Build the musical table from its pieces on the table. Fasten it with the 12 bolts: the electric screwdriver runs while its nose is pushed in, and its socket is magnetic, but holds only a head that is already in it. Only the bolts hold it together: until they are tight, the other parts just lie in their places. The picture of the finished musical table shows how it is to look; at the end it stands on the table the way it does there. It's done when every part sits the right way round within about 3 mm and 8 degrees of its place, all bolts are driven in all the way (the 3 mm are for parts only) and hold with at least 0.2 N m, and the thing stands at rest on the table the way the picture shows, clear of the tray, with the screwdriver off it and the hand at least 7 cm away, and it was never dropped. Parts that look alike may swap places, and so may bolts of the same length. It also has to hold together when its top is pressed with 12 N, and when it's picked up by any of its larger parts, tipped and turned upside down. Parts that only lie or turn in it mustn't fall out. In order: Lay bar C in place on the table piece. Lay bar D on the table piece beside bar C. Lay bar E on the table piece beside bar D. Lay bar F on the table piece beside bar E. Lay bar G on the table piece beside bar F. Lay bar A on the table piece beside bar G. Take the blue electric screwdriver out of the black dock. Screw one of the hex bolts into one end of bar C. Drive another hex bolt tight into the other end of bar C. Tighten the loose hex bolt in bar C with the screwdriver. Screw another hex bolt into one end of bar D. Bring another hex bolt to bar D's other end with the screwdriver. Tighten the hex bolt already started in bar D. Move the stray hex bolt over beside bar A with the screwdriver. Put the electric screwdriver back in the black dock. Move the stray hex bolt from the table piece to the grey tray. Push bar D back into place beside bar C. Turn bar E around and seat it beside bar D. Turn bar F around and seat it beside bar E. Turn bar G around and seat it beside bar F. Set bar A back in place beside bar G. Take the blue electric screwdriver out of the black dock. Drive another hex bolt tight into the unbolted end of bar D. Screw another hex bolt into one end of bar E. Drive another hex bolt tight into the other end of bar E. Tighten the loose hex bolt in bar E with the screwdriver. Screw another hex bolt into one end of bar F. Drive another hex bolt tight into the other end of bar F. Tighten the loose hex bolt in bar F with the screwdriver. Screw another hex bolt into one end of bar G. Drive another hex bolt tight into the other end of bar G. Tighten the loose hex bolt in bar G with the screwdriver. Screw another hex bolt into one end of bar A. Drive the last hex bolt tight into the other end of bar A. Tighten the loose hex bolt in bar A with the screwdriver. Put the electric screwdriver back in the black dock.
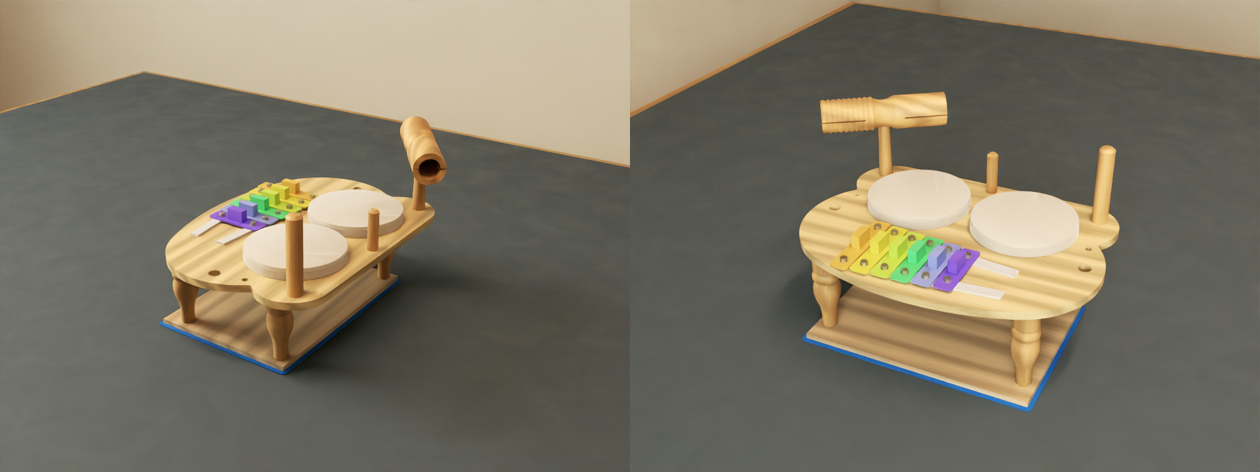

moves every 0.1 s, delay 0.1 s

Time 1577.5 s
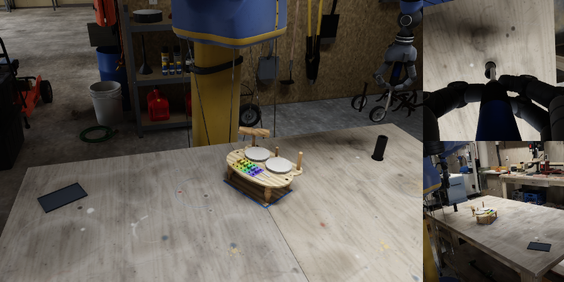C530 R676625567503600501600497496011t500481657i515515659m485513659e594494510

R492523469500501500500
R492520473
R493517480
R496513490
R498510497
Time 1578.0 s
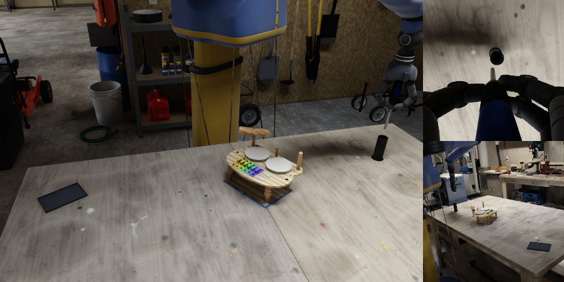C530 R672638552502600501600498495011t500481657i515515659m485513659e586503502

hold
R500499501
hold
hold
hold
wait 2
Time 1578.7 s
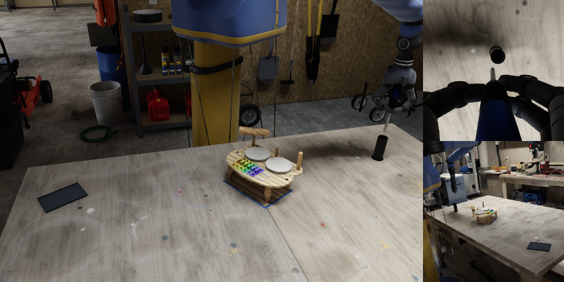C530 R672640552503600501600497495011t500481657i515515659m485513659e586506502

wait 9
R502501505
R505505511
R507512515
R509518516
R507524513499500499500e513518510
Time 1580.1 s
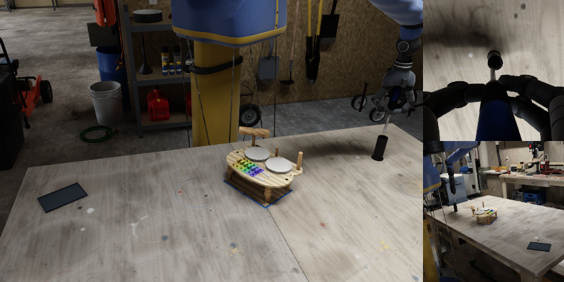C530 R674644556502600501600498495011t500481657i515515659m485513659e589509504

R503529507
R500532504
R498532502e504524504
R498528501
R499523500
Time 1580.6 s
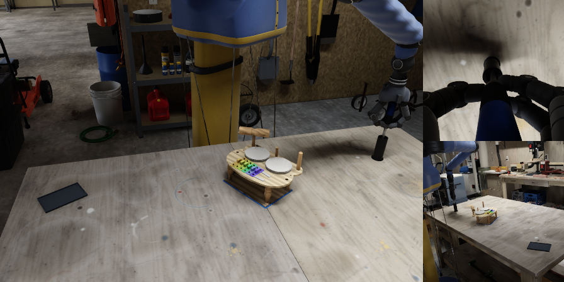C530 R675662558503600500600497495011t500481657i515515659m485513659e593520508

R500516500
R500513502
R500506502
R500501502
hold
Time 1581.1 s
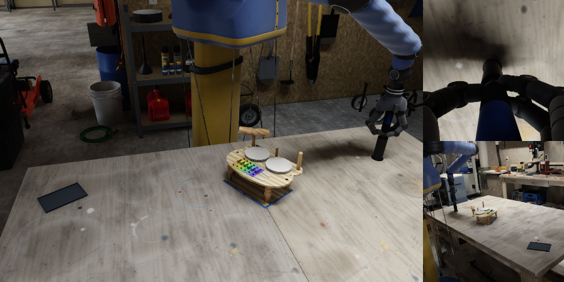C530 R675670558503600500600497495011t500481657i515515659m485513659e594527509

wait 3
R499499501
R499501501
R500502502
R500501502
R500501501
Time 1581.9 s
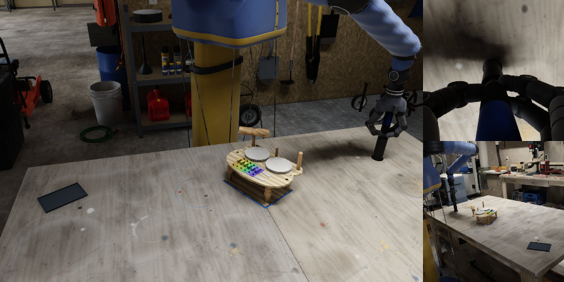C530 R675671558503600501600497495011t500481657i515515659m485513659e594528509

R500501500e502501503
R500501501
R500501501
R499503502
R500499501
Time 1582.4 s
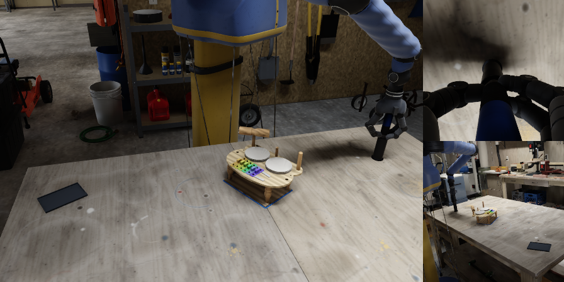C530 R675672558503600500600497495011t500481657i515515659m485513659e594528510

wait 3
R500499502
hold
hold
Rt500510494i500490495m500494498
Rt500503499i500497499m500498500
Rt500499500i500501500m500501500
Rt500498500i500502500m500502500
hold
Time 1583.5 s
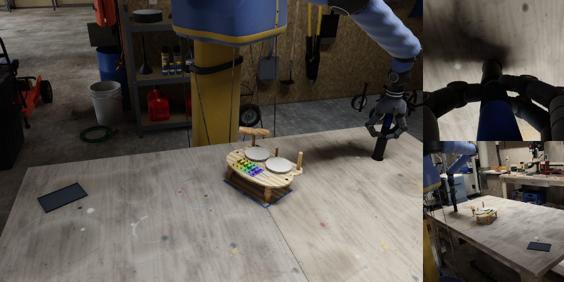C530 R675672558503600500600497495012t500480658i515515660m485514660e594528510

hold
Rt500498500i500502500m500502500
Rm500502500
Rt500498500i500502499m500502500
Rt500498500i500502499m500502500
Rt500493501i500507500m500509500
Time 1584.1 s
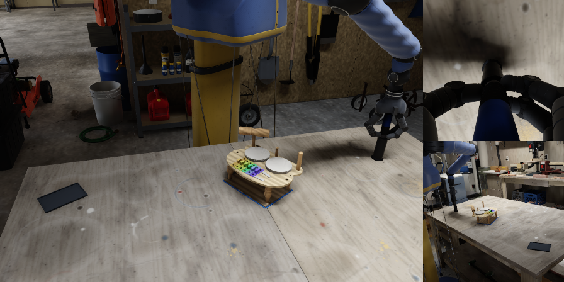C530 R675672558503600501600497495018t500477657i515519660m485517659e594528510

Rt500491501i500510500m500513500
Rt500491502i500507500m500512500
Ri500503501m500504501
R500498501t500496501i500504501m500504501
R500495501i500506500m500504500
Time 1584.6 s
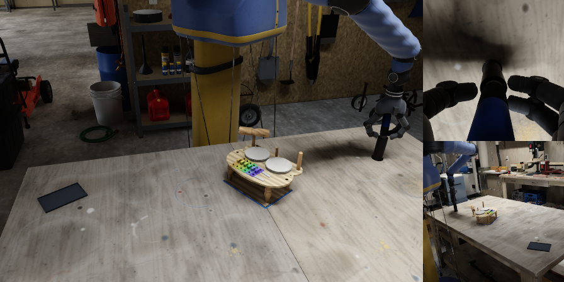C530 R675673558503600500600497495039t500467659i515528659m485529660e594528510

R500490501t500499500i500505500
R500482501m500503500
R500473501
R501462501i500501500e499476496
R501455502
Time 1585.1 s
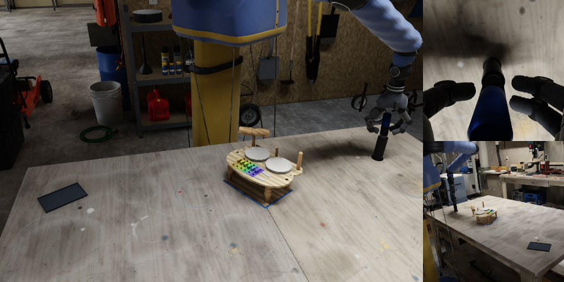C530 R675665558504600500600496495046t500465659i515533660m485533660e593524508

R500450500
R500448499e494467495
R500449500
R500454501
R501462500e497476499
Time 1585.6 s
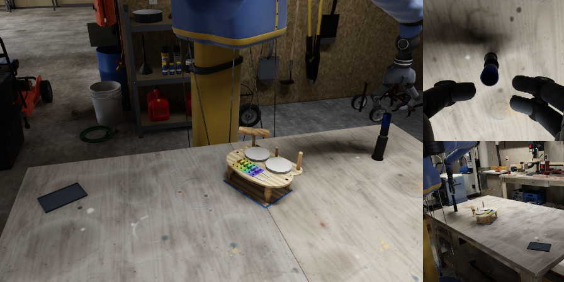C530 R675639558504600500600496495046t500465659i515533660m485533660e590506505

R500472500
R501480502
R500488503
hold
R500498502
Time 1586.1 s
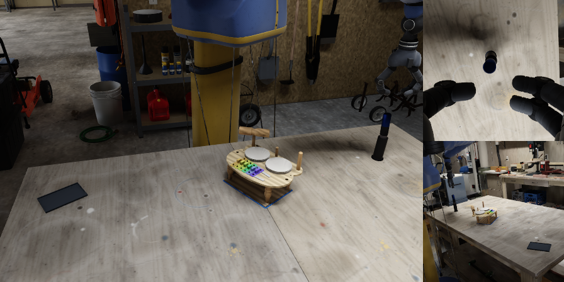C530 R675625557504600500600496495046t500465659i515533660m485534660e588497504

hold
hold
hold
hold
hold
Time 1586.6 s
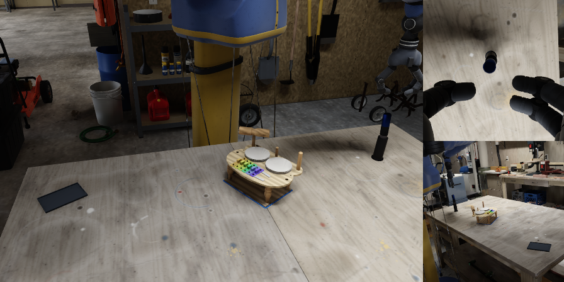C530 R675625558503600500600497495046t500465659i515533660m485534660e588497504

hold
hold
hold
hold
hold
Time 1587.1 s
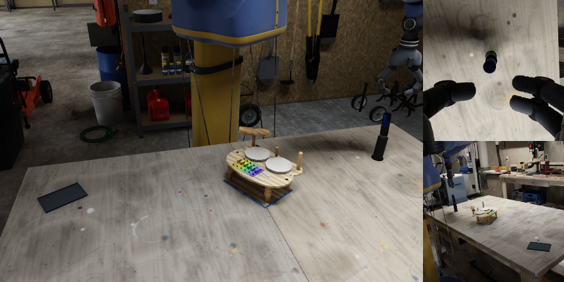C530 R675625558503600500600497495046t500465659i515533660m485534660e588497504

done
